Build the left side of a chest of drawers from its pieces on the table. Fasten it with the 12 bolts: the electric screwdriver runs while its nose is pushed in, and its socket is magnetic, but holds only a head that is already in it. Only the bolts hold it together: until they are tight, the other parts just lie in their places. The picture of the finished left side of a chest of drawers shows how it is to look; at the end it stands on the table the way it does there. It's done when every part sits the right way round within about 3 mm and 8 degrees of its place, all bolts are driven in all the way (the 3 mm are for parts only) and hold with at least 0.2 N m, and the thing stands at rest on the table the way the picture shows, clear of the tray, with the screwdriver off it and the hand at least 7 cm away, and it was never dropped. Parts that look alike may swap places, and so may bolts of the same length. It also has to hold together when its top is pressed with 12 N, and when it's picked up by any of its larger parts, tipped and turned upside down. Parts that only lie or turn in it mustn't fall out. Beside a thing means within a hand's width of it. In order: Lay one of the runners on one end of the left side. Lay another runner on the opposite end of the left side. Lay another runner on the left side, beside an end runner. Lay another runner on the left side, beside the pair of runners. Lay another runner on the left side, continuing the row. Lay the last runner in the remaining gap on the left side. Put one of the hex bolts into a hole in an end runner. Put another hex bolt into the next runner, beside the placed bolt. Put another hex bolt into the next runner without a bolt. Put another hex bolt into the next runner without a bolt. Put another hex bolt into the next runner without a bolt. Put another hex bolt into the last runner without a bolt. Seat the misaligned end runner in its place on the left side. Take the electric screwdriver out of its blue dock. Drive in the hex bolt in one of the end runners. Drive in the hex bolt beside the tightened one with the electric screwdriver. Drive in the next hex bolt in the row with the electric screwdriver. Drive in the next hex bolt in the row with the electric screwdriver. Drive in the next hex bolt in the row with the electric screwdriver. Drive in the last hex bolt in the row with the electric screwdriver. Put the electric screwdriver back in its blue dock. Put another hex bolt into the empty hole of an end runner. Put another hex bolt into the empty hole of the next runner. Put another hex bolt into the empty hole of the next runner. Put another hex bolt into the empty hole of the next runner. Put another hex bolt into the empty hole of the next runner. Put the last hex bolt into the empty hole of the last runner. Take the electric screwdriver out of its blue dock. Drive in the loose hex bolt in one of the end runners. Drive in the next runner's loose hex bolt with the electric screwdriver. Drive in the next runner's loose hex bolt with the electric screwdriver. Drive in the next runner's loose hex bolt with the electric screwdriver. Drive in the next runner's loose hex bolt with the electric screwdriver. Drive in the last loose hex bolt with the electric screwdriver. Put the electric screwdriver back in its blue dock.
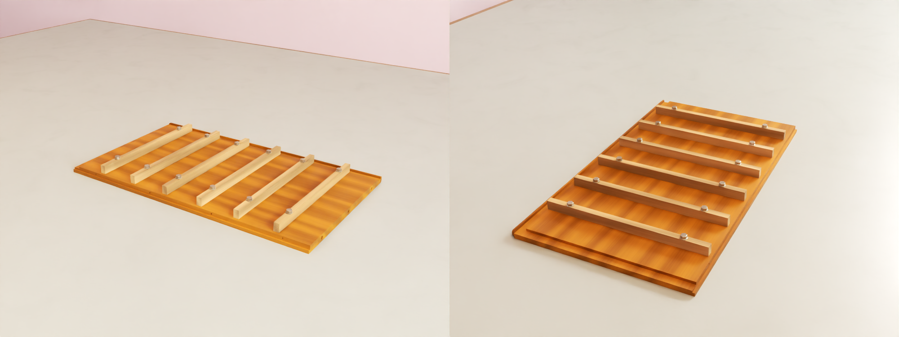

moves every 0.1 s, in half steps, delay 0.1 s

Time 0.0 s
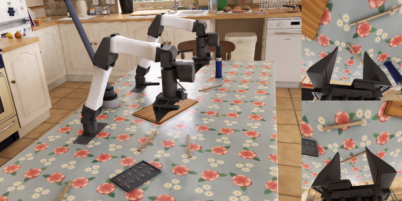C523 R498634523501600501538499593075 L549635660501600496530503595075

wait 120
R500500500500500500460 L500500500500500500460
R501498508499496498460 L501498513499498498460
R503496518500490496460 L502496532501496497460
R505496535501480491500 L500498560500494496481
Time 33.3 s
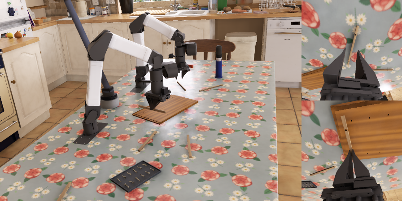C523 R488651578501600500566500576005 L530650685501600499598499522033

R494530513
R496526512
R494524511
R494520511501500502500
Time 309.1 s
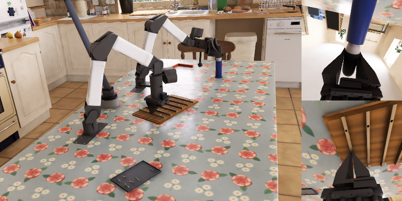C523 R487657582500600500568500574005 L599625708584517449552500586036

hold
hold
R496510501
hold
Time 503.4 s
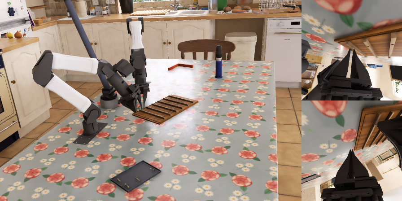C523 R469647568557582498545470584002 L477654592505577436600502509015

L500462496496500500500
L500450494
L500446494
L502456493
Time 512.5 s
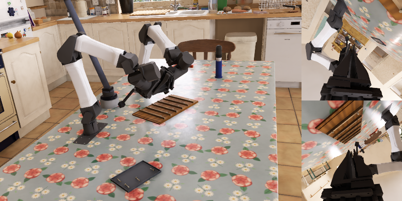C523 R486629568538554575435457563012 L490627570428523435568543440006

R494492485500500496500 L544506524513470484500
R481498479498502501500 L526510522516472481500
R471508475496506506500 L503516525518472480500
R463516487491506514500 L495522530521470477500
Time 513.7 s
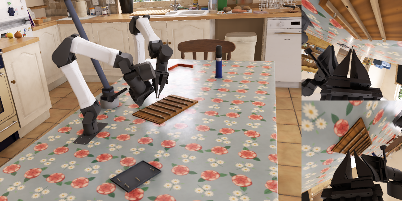C523 R475639569530580552468457584012 L495640589491565425598519504006

R489524511477532513500 L486512546507482480500
R493522509478534509500 L478510537506488483500
R495522509481534505500 L471510529504492483500
R497520510483536500500 L468510521501496487500
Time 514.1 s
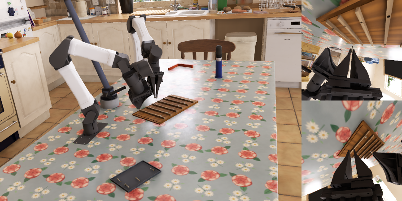C523 R473643571533588535491466594012 L492643597507570429599506516006

R499518509484538498500 L470514516501498491500
R502514510485538495500 L476522510
R504512509486540493500 L483530505501498497500
R508510510489540489500 L488528503
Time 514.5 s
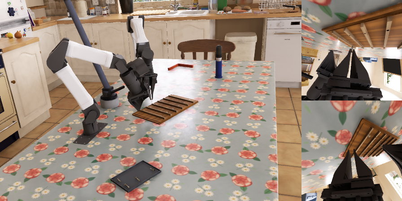C523 R473646573541589519513474596012 L487647600511570430599501517006

R509508512492540486500 L489524500502500499500
R511506513495538483500 L492522501
R513502512499536481500 L493520503
R512500508500530483500 L494518502
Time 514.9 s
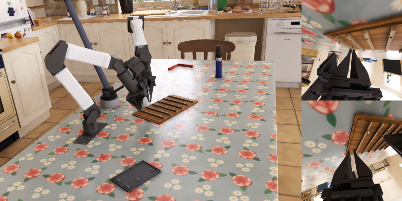C523 R475647575552586505534474590012 L486649600511570430599501516006

R509500505501522487500 L494514502
R504500505501514491500 L496512501
R501502502500508496500
hold
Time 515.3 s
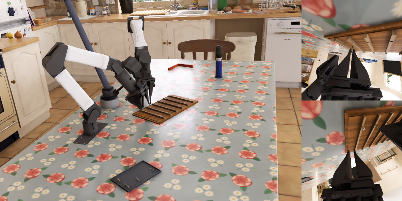C523 R477646577558582499544470585012 L485651600511571430599501516006

hold
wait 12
R500502500499502498518
R507498495498502501500 L496508501
R515492488497502503500 L496510501
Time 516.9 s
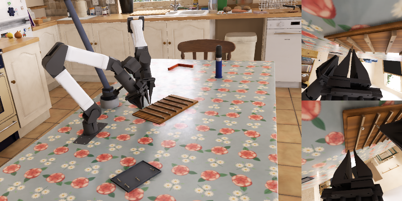C523 R477646577558581498544470584025 L485651600511571430599501516006

R527484476496502506500 L496512501
R540476460492504507500 L496514501
R548474447491506510500 L494514502
R546476437490508513500
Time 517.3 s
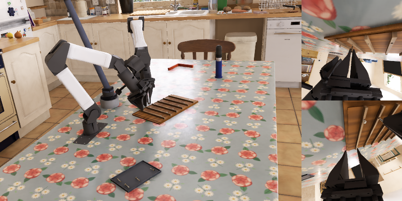C523 R482644571554584493547476585030 L485652600511571430599501516006

R543480429491508514500 L496510501
R540482426491506516500
R536484421494506517500
R531488421496506517500
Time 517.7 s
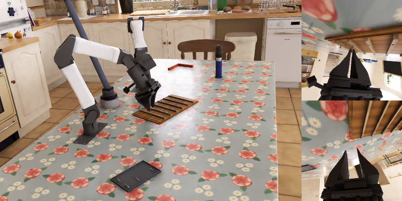C523 R490641558546588485554486583030 L484652600511570430599501516006

R525490417496506517500
R522492414498506516500
R521494410500506515500
R518496409500506515500
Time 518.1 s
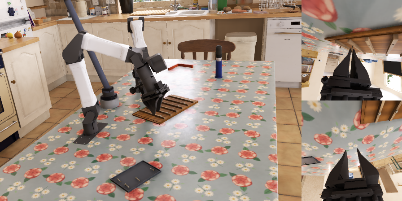C523 R494639542536591480559494581030 L484652600511570430599501516006

R513498407500506515500
R508498406502506516500
R500498403504506516500
R495500399506506515500
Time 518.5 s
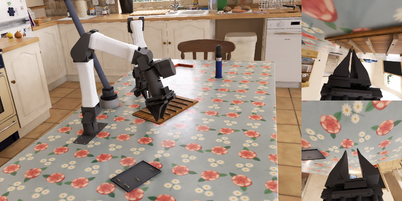C523 R496639525526594478563501578030 L484652600511570430599501516006

R487504396505506513500
R482506393507506512500
R473508394509506512500
R470508396510506513500
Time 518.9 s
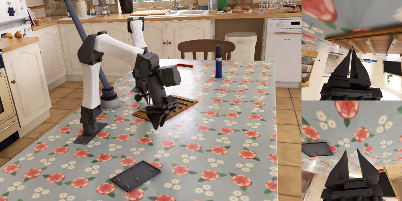C523 R494640505517596480566504575030 L484652600511570430599501516006

R462510397511506511500
R454510400511506511500
R444514402512506508500
R438518404512506508500
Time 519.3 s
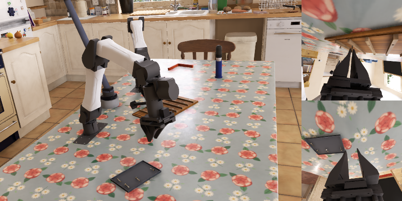C523 R486641486509598485569505572030 L484652600511570430599501516006

R432522409513506506500
R427524413515506505500
R427526423514506503500
R430528431512504504500
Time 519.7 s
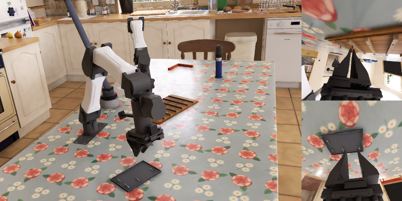C523 R473645469505600491571503570030 L484652600511570430599501516006

R441534448512504502500
R456540466509502501500
R471540481507502502500
R483534485
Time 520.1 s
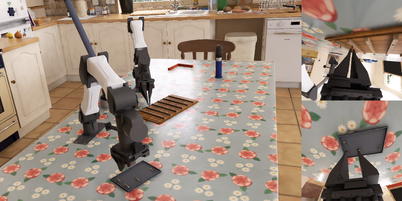C523 R463651460503600497573500568030 L484652600511570430599501516006

R493530492
R495524498
R496518500
hold
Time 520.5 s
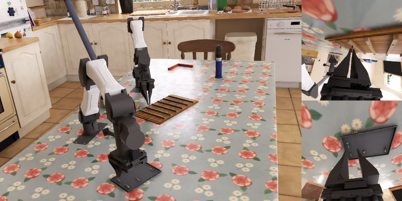C523 R462654459503600496573500568030 L484652600511571430599501516006

hold
hold
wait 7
R496512501504500499479
R496514500
